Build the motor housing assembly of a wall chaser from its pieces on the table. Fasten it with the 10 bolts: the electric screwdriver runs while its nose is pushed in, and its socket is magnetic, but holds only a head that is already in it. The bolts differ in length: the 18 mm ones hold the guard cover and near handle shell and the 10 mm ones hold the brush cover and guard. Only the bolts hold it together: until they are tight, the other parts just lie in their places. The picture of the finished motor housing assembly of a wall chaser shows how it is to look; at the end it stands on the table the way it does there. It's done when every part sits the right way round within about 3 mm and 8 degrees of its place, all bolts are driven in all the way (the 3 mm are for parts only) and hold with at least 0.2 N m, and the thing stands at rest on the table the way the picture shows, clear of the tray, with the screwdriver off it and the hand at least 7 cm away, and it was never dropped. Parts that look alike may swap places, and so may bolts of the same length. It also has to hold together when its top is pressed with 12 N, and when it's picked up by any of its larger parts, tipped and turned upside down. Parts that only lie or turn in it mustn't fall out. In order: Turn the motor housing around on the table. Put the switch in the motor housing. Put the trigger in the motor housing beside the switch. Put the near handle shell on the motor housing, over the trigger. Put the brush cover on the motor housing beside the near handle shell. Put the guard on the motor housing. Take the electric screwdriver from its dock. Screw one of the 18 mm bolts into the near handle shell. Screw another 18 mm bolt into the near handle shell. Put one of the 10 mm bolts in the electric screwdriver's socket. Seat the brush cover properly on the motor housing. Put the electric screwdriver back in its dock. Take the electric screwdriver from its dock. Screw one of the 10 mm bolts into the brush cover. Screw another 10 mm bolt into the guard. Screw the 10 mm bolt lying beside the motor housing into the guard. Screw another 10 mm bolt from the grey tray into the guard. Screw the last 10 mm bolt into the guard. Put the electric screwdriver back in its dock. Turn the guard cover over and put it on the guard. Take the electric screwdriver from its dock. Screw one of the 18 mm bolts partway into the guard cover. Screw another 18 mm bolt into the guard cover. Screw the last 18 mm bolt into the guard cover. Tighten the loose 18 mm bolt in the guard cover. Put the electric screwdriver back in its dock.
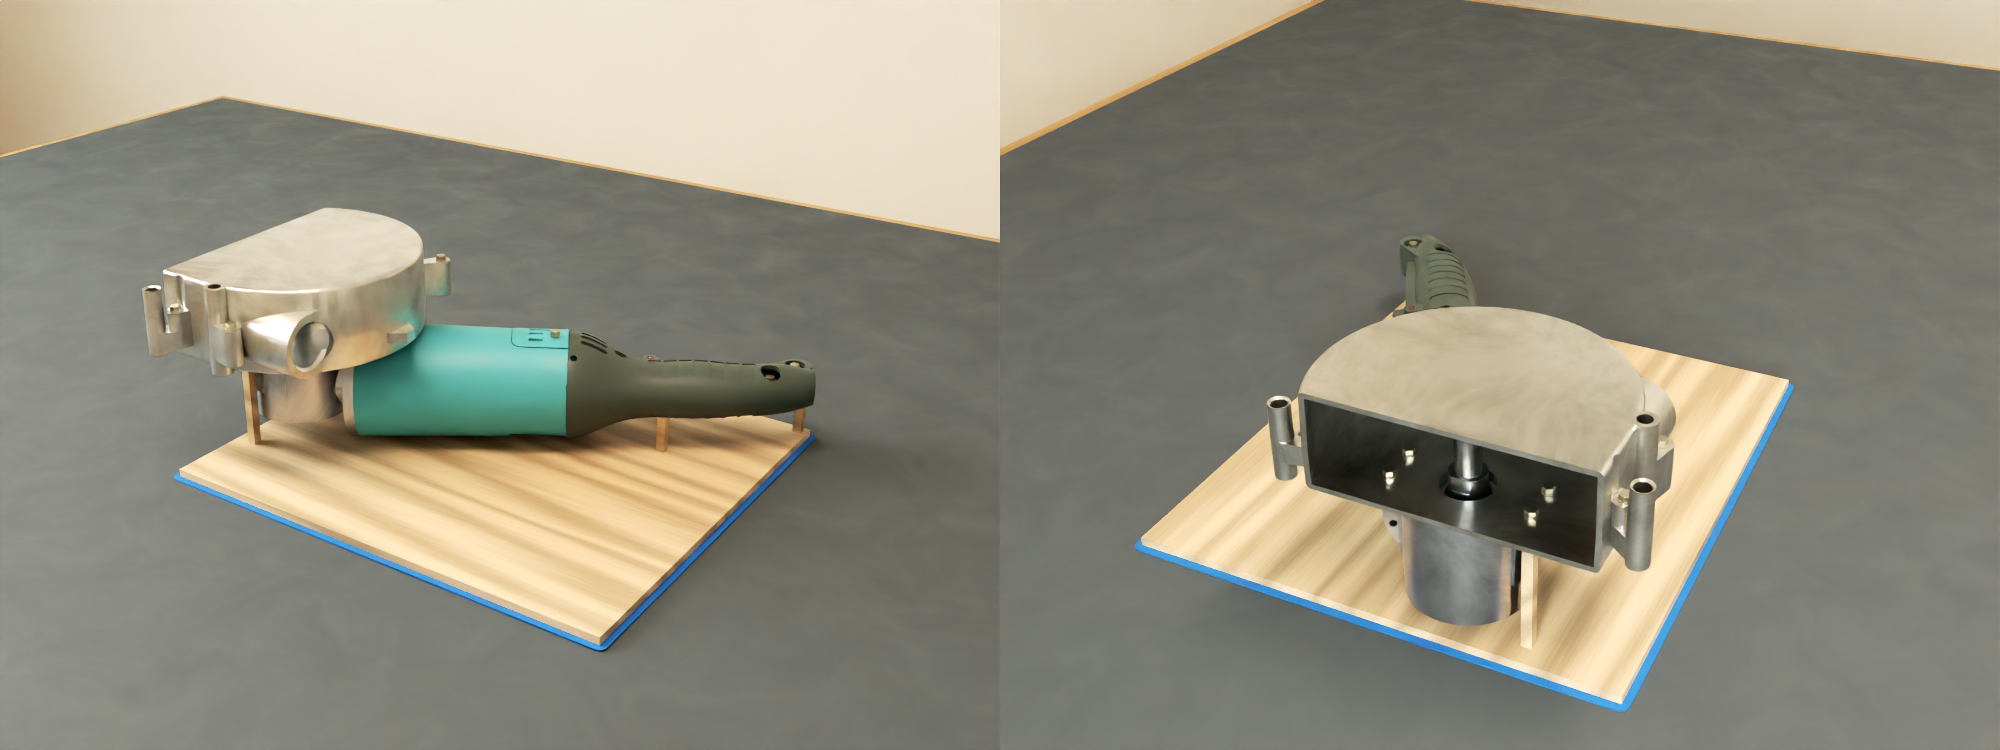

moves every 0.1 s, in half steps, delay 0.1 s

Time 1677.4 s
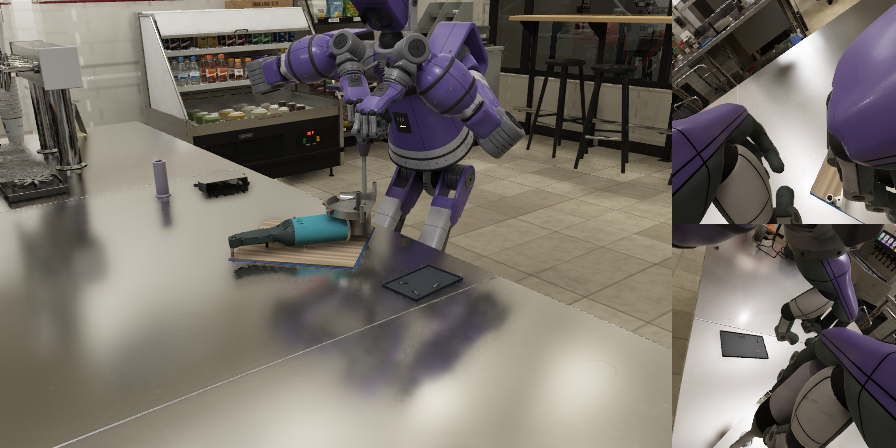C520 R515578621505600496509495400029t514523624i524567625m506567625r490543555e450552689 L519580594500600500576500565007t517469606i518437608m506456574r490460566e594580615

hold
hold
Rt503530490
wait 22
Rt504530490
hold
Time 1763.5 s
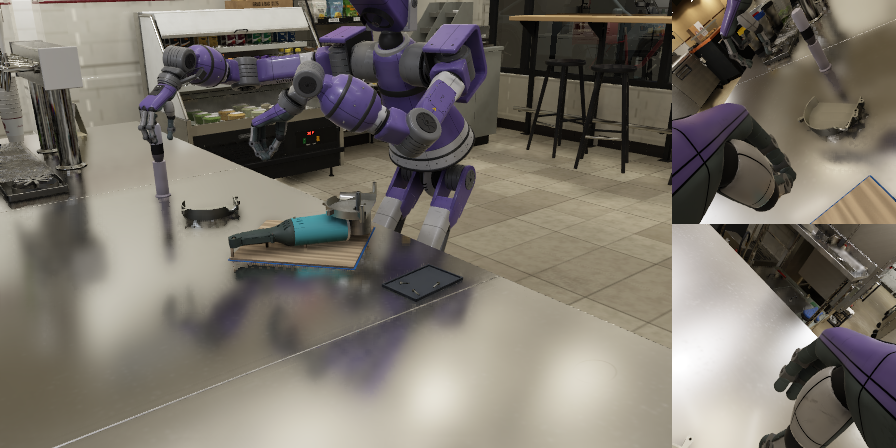C520 R382589661499600497447497415040t515517625i523572625m506572626r490540566e427557748 L458592624494600502593507465000t515448620i520442626m504450623r488449620e546580621

R549596478502480499500t500501499m500498499e507532506
R549598482502478499500t501508498i500494499m500494498r500500499
R546596487501480497500t501517495i499489497m499490496r500500497
R547592489501480497500t502527492i498485496m499487495
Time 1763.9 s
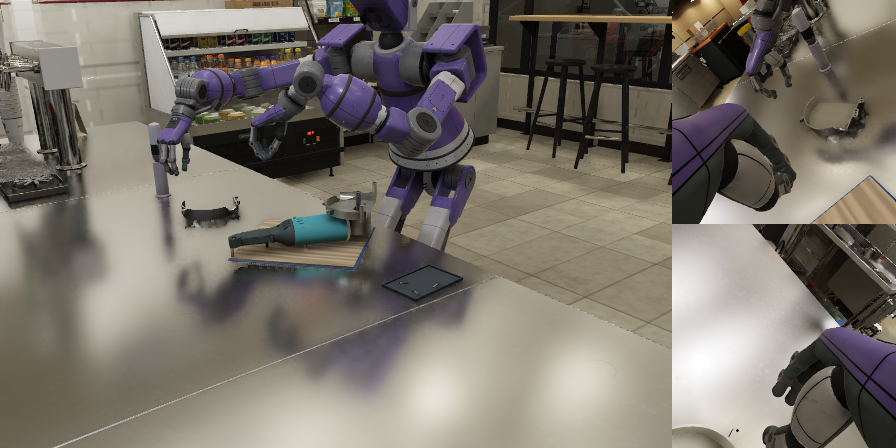C520 R394613656500600499462499407018t516530623i523562624m506562623r490540565e429567749 L458592624494600502593507465000t515448620i520442626m504450623r488449620e546580621

R539576490500484500500t502522493r500500497
R531560491500488500500t499488504i501509503m501509504r500500502
R518530496r500500503
hold
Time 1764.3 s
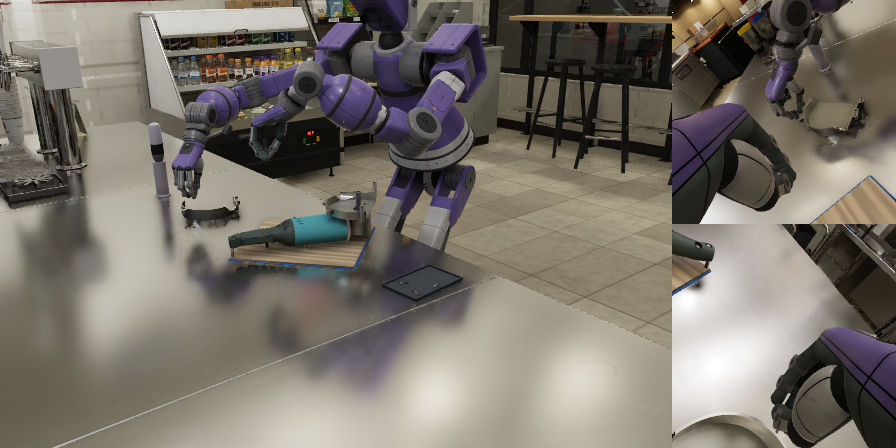C520 R401626655500600499471499404008t516537622i523561624m506561624r490540564e430571748 L458592624494600502593507465000t515448620i520442626m504450623r488449620e546580621

R500500500
hold
R500500500
hold
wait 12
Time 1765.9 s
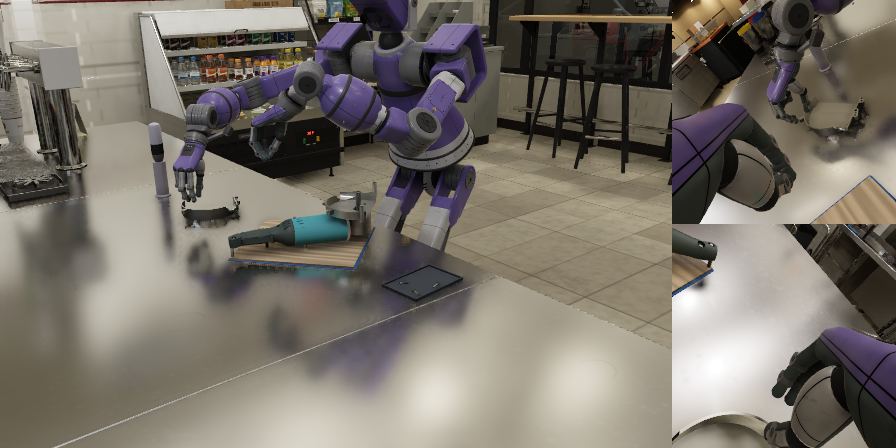C520 R401626655500600499470499404025t515527624i523566626m507567625r490540566e430572749 L458592624494600502593507465000t515448620i520442626m504450623r488449620e546580621

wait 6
R500510500
R502528499
R502544499
R502552499e504514492
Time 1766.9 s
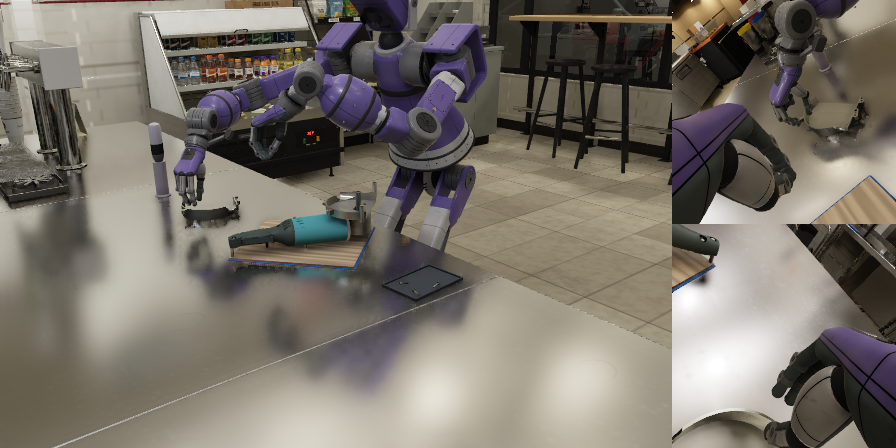C520 R401630655500600499470499404025t515527624i523566626m507567625r490540566e431573748 L458592624494600502593507465000t515448620i520442626m504450623r488449620e546580621

R500546500500498500500
R497532499
R498518501
R500510500
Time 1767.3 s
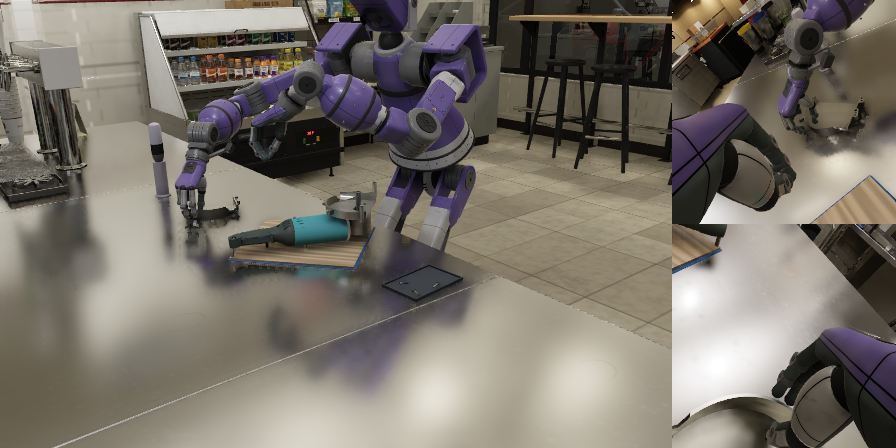C520 R401639655500600499471499404025t515527624i523566626m507567625r490540566e432576747 L458592624494600502593507465000t515448620i520442626m504450623r488449620e546580621

R500506500
R500504500
R500504500
hold
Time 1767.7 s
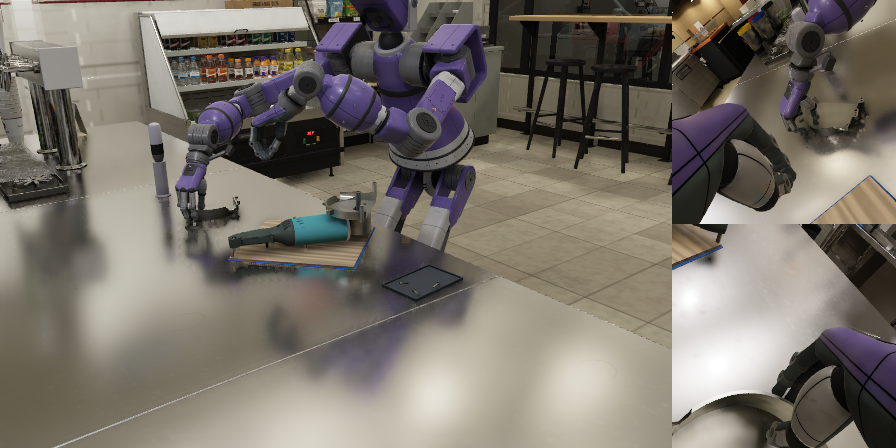C520 R401640655500600499471499404025t515527624i523566626m507567625r490540566e432577746 L458592624494600502593507465000t515448620i520442626m504450623r488449620e546580621

hold
hold
hold
hold
hold
Rt500501501
hold
hold
Rt500501500
hold
Rt500500499
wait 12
Rt500504500i500495500m500496500
Ri500494500m500495500
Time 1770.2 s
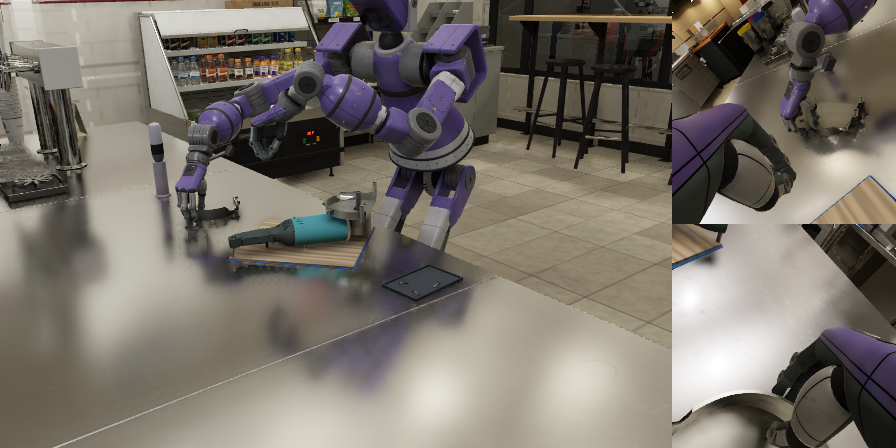C520 R401640655500600499471499404024t515527624i523566626m507566626r490540566e432577746 L458592624494600502593507465000t515448620i520442626m504450623r488449620e546580621

Rt500504500i500494499m500494499
Rt500504500i500494500m500494500
Rt500504500i500495500m500495500
Rt500504500i500495500m500495500
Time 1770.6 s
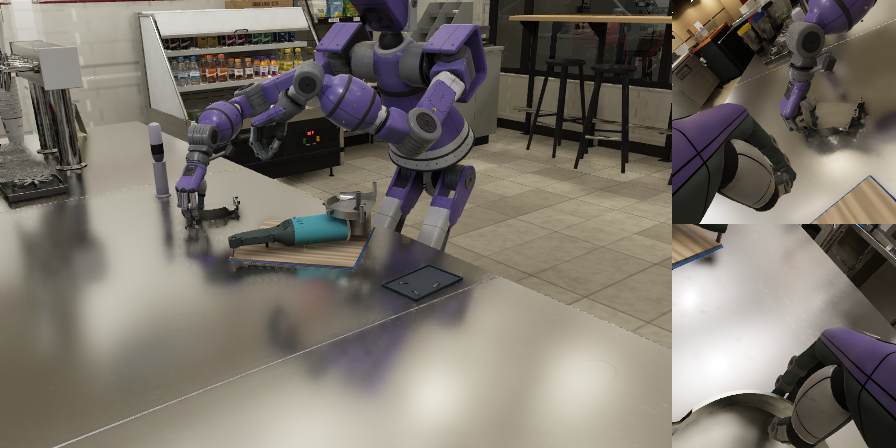C520 R401640655500600499471499404010t515533624i523557626m507558625r490540566e432577746 L458592624494600502593507465000t515448620i520442626m504450623r488449620e546580621

Rt500504500i500494500m500495500
Rt500504500i500495500m500495500
Rt500505500i500498499m500495500
Rt500505500m500500499
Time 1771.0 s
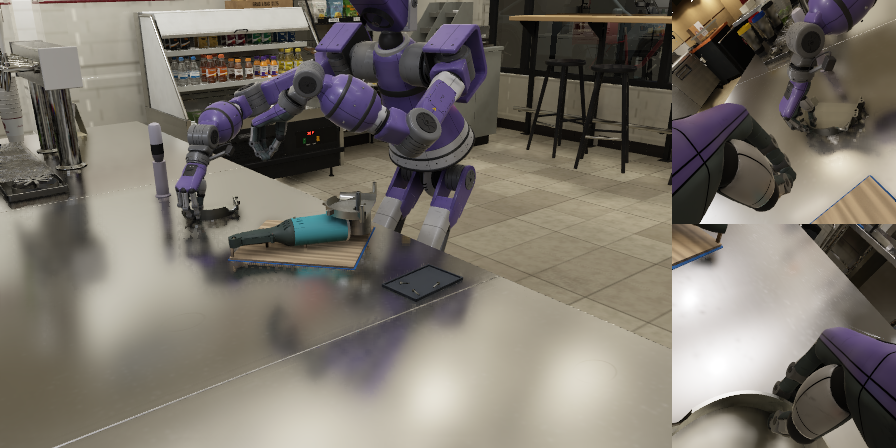C520 R401640654500600499471499404001t515537624i524553626m507554626r490540566e432577746 L458592624494600502593507465000t515448620i520442626m504450623r488449620e546580621

R501500502t500503500i500498499m499498499
Rt502517493i497488496m499490495r500500499
Rt504531484i495480492m498482490r500500497
Rt505538476i493477488m498479486
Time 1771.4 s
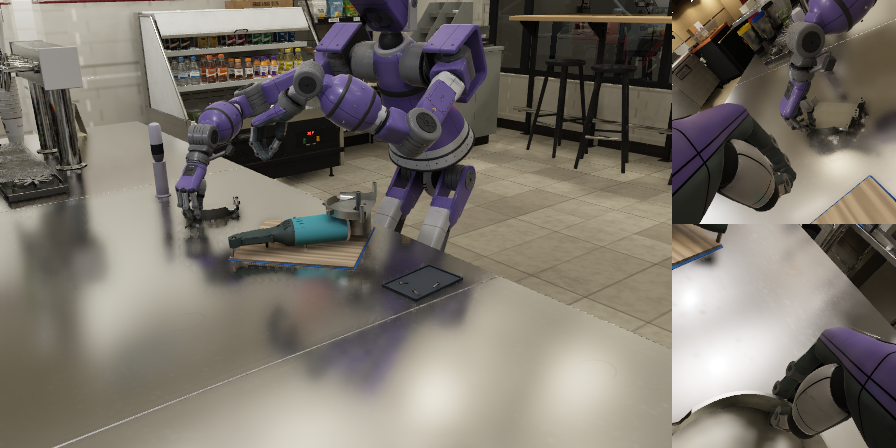C520 R401640655500600499471499404000t515540624i524552626m507552625r490540565e432577746 L458592624494600502593507465000t515448620i520442626m504450623r488449620e546580621

Rm497480488r500500497
Rt506538477i494477489m498480488r500500497
Ri493479489
Rr500500497
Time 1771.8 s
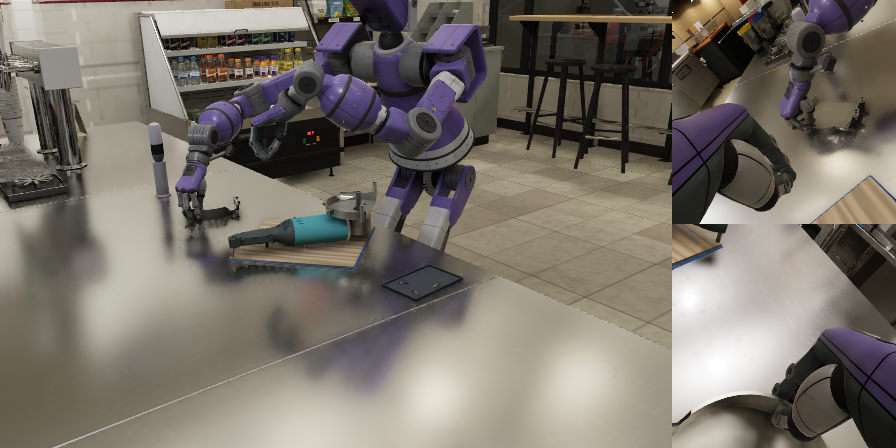C520 R401640655500600499471499404000t515540624i524550626m506551625r490540561e432577746 L458592624494600502593507465000t515448620i520442626m504450623r488449620e546580621

Ri493479489
Rr500501497
hold
Rr500501498
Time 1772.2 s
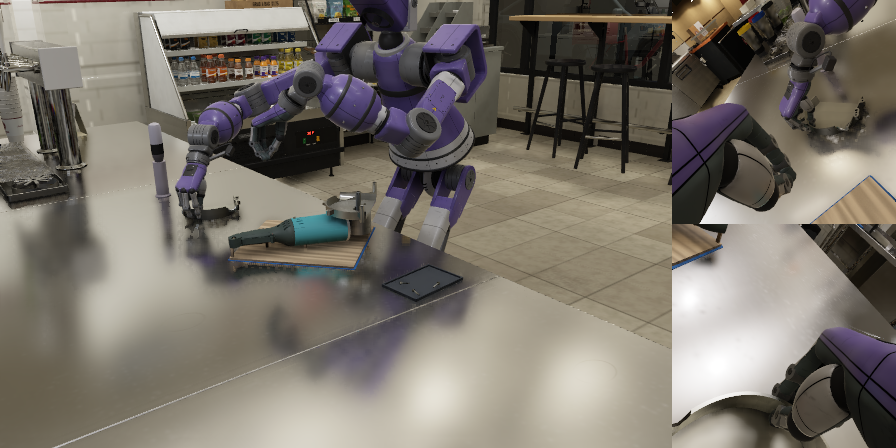C520 R401640655500600499471499404000t515540624i524550626m506551625r490541558e432577746 L458592624494600502593507465000t515448620i520442626m504450623r488449620e546580621

Rr500501499
Rr500501499
Rr500501499
Rt505539477
hold
hold
hold
hold
hold
hold
hold
hold
hold
hold
hold
hold
Ri493478488
hold
hold
hold
hold
hold
hold
Rm498482488
hold
hold
Rm498482489
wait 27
Rt504539477
hold
hold
hold
hold
hold
hold
hold
hold
hold
hold
hold
hold
hold
hold
hold
hold
R500496500 L500500500502498499500t502490495i500514494m501501499r500497501
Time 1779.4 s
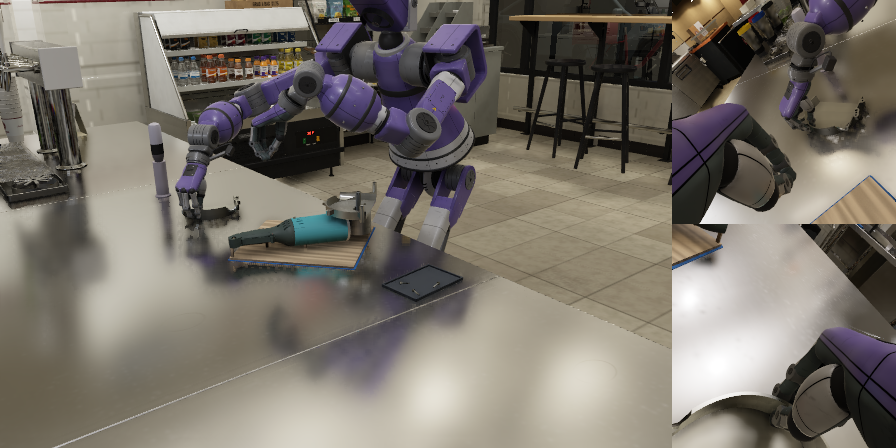C520 R401640655500600499471499404000t515540624i524550625m506551625r490543556e432577746 L458592624494600502593507465000t515448620i520442626m504450623r488449620e546580621

R500484500 L496498499506492498500t497517506i501489501m499478504r498475505
R499468498 L493498498511486496500t499558504i501453496m498444499r498443498
R499448498 L490496497516480492500t499577494i502436487m499431489r499438490
R503432497504504499500 L488496496522476490500t500562486i500451485m501452486r502458488
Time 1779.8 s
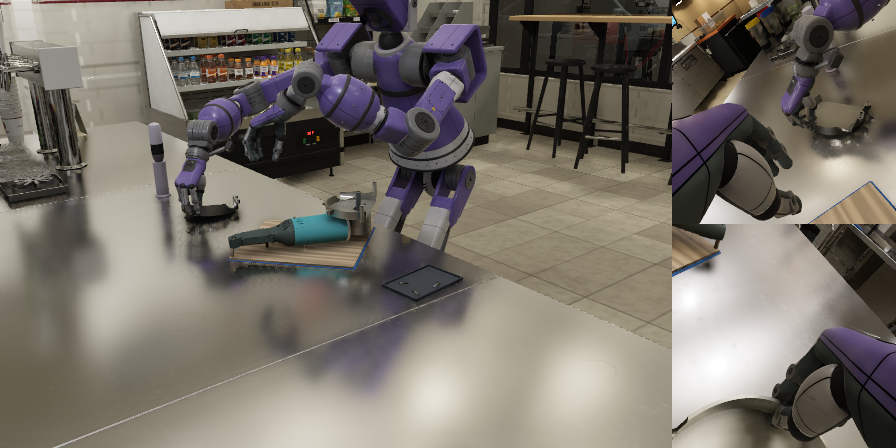C520 R401633654500600499471499404000t514539624i523550625m506551625r490543556e431574747 L457591624497599510597506474087t514500626i522399623m502397623r486396620e545579622

R516426492512516493500 L486496497526472488500t499532486i499476488m502479490r502483492
R531432486523530487500 L485496495527468488500t501512492m501493496r501491494
R544458482532540482500 L483496495527466488500i500498499
R551482477535548479500e502482423 L483496495527466488500t501501499
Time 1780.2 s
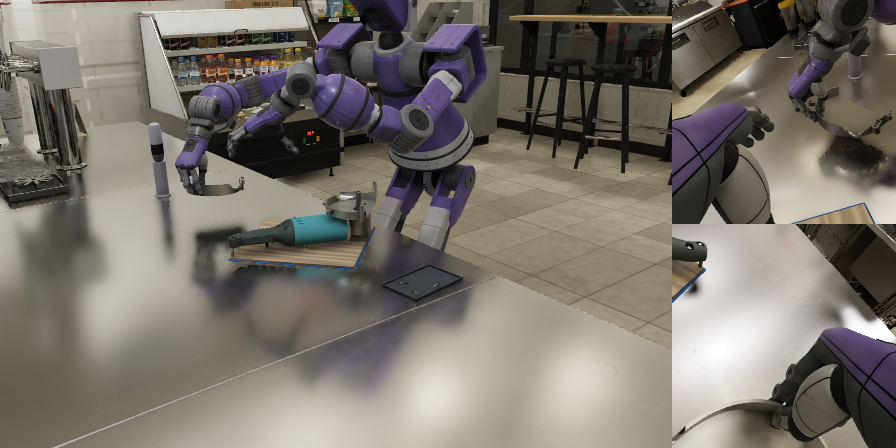C520 R406621653507599510457512410000t514539624i523549625m506551625r490543556e430570744 L454590624501596527600501494096t515532611i521375611m504376613r487377610e542578623

R555492476535552474500t506540476 L483496495527466488500
R551494477535552472500 L486498497526468488500
R549492478531552469500 L487498498527468488500
R544490480528550466500 L487498498527468488500
